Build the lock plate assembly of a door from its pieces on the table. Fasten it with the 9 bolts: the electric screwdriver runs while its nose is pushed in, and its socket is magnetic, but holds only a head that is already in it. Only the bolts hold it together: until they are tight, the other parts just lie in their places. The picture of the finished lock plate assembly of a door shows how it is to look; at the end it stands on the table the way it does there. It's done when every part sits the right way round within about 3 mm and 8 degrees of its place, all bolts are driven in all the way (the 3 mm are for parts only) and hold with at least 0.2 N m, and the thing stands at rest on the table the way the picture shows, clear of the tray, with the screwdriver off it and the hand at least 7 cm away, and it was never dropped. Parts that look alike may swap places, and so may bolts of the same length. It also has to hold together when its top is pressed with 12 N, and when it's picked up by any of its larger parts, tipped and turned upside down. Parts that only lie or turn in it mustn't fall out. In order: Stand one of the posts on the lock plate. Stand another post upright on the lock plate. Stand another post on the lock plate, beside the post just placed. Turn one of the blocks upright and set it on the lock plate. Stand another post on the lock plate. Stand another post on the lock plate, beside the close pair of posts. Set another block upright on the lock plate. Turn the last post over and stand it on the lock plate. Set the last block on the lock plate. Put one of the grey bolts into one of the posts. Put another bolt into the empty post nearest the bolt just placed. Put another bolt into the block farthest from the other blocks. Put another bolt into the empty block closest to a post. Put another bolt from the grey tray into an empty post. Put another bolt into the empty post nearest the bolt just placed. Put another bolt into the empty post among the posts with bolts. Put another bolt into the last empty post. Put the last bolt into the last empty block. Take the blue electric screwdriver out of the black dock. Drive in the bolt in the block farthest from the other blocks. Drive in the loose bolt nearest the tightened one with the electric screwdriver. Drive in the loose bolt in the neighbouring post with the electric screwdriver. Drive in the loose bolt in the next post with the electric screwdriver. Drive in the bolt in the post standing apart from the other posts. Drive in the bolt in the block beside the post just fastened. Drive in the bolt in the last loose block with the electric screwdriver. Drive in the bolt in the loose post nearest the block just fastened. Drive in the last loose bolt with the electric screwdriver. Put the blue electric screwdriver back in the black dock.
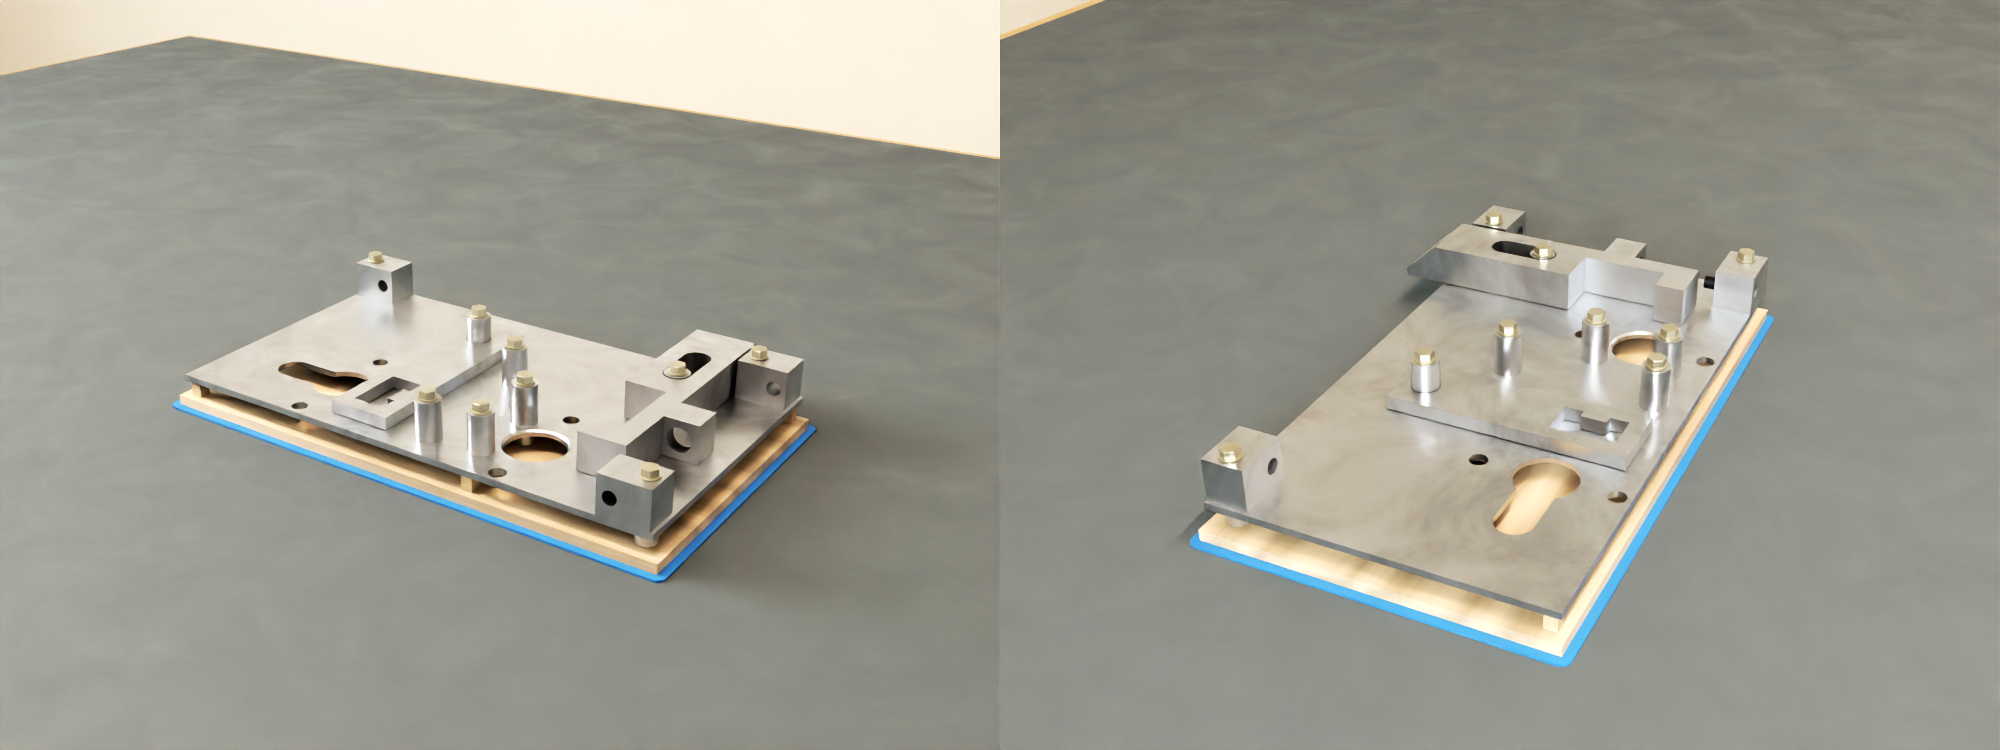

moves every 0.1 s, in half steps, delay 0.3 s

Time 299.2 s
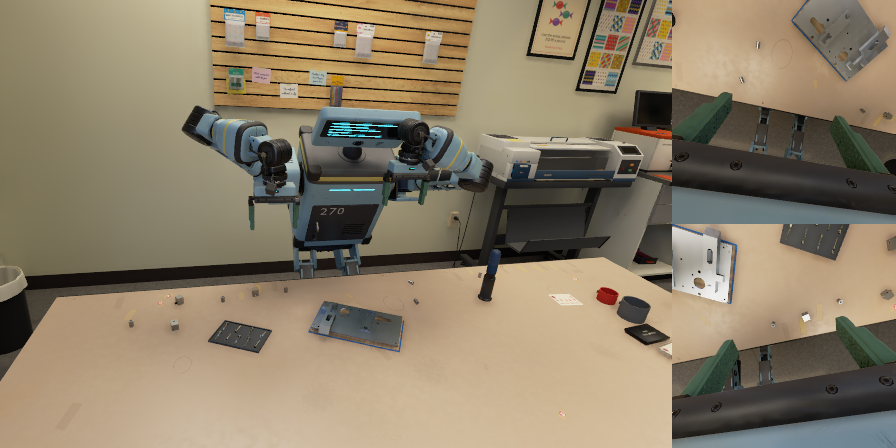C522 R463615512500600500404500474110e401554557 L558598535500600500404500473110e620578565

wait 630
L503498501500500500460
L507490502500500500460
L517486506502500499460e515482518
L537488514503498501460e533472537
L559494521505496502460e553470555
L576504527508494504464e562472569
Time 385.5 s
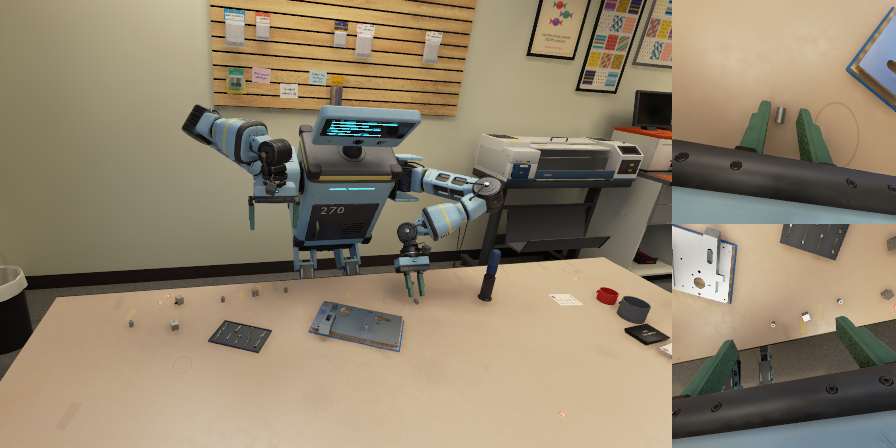C522 R463615512500600500404500474110e401553557 L580678534515578439403500475030e639598577

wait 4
L500502500500500500494
L502504499e506516504
Re500506500 L503508501
L501512504e507526508
L500512500
L501518504
L500510500
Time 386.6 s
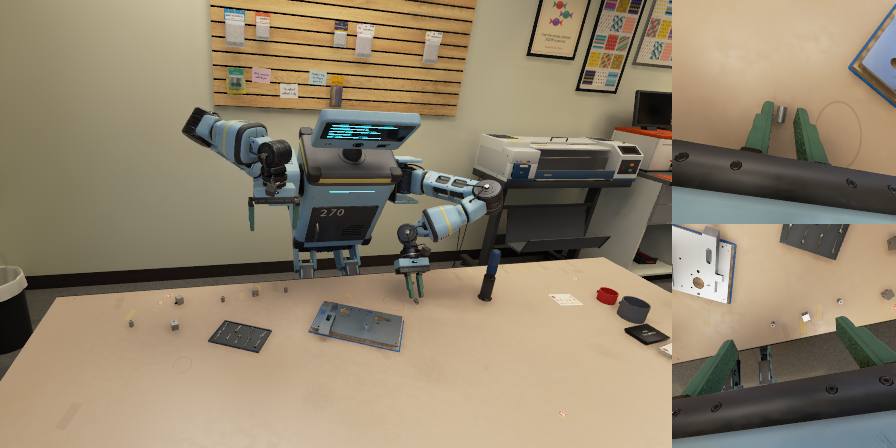C522 R462615512500600500404500474110e401555557 L581679534515578439403500475024e640600577

L499508503
L498506501
L500502500
hold
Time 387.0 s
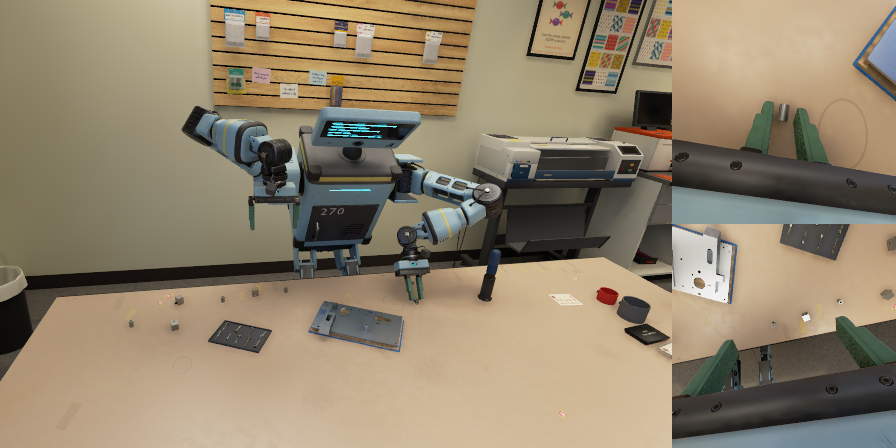C522 R463615512500600500404500474110e401554557 L581682534516578439403500475024e640603578

L501500502500500500483
hold
hold
hold
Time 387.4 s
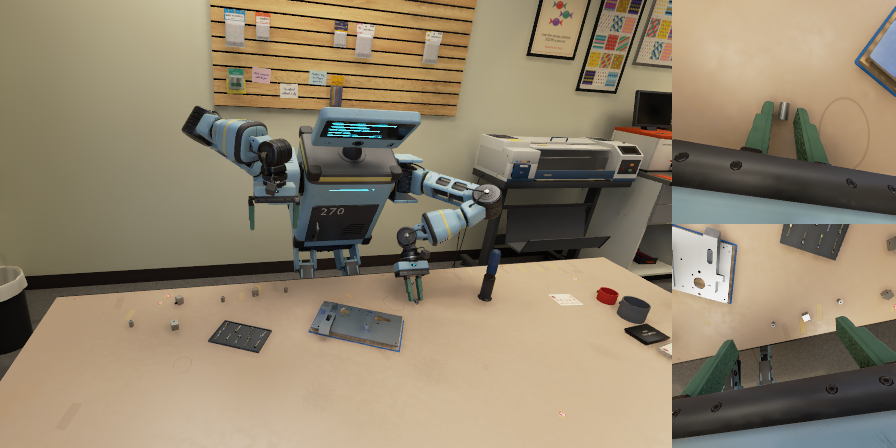C522 R463615512500600500404500474110e401554557 L581682534516578439403500475024e640604578

hold
L500500500500500500496
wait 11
L500494500
L500484500
L492472496504496500500
L480462493512492504500
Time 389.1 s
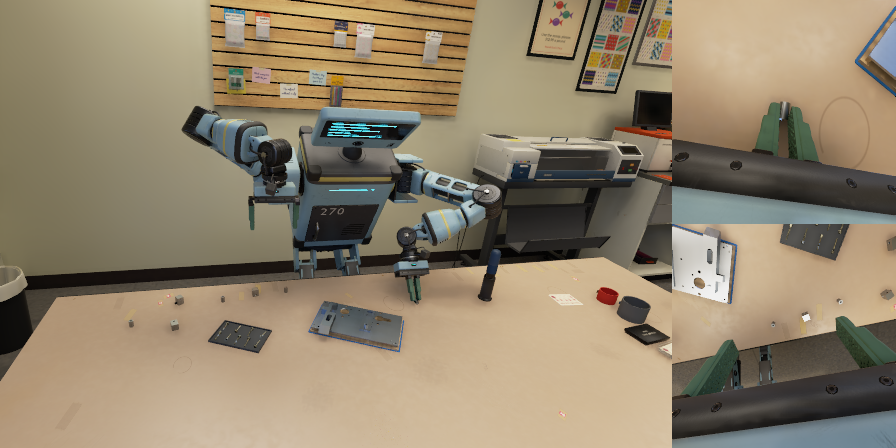C522 R463615512500600500404500474110e401554557 L581683535516577439403500475011e640604578

L467462485526486507500
L454470479538480511500
L446476475545476517500
L445484474546474521500
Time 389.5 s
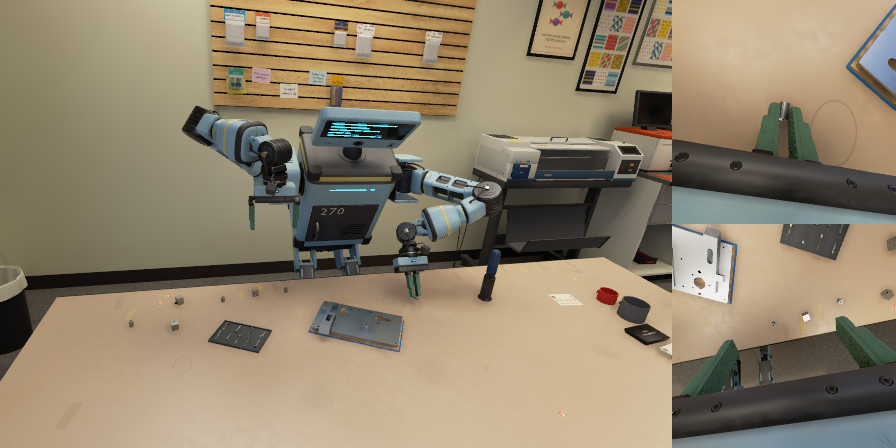C522 R463615512500600500404500474110e401554557 L579677534516580442404499472011e639600577

L446488475548472525500e459496466
L447490479547472527500
L447490479543474529500
L447494479542474531500
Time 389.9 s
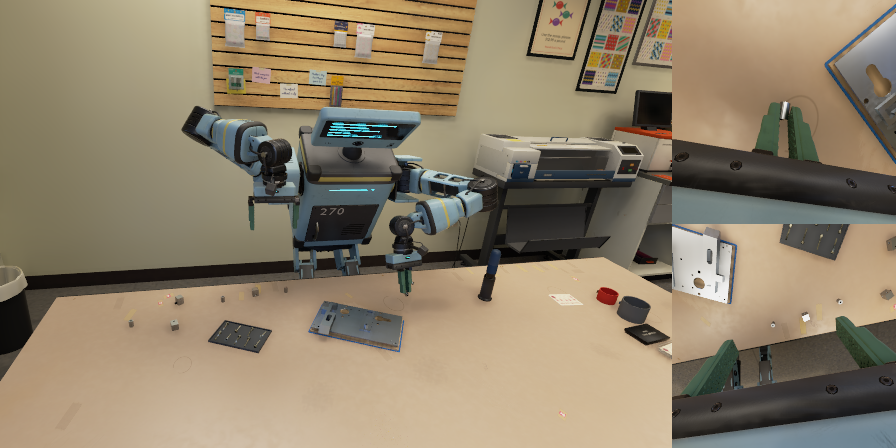C522 R462615512500600500404500474110e401554557 L568672529513595472410500456011e630595568

L446496475541474534500
L445498474539472535500
L445500474537472535500
L448502475536474538500
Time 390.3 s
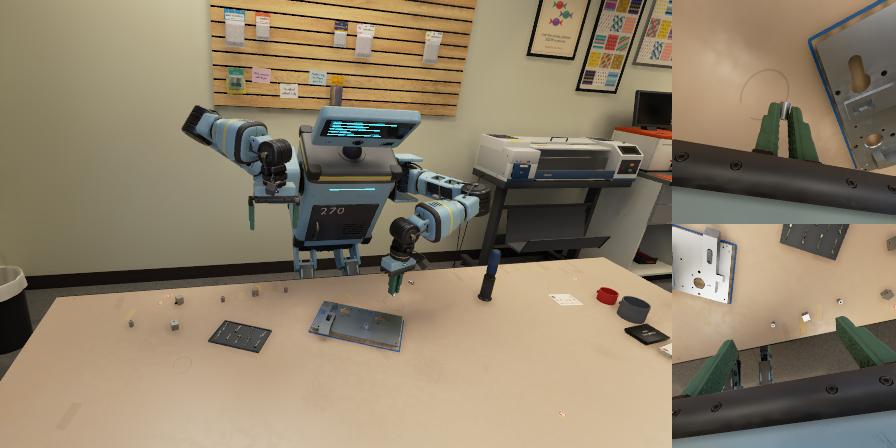C522 R463615512500600500404500474110e401553557 L557670524495600506421500439011e623599562

L448504475533474541500
L448506475530474540500
L448510477525476538500e474550495
L452514480520480531500
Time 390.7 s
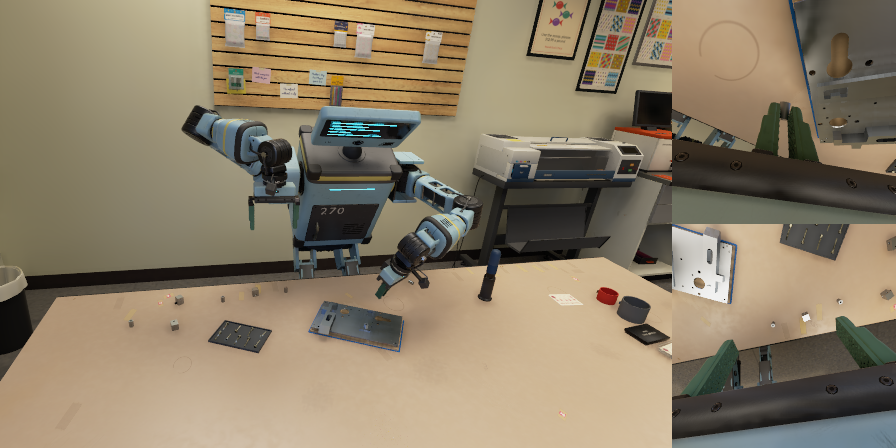C522 R463615512500600500404500474110e401553557 L545669518465589530435500424011e616610558

L464516484512486521500
L477516489506492511500
L492516495501496504500
L497508497
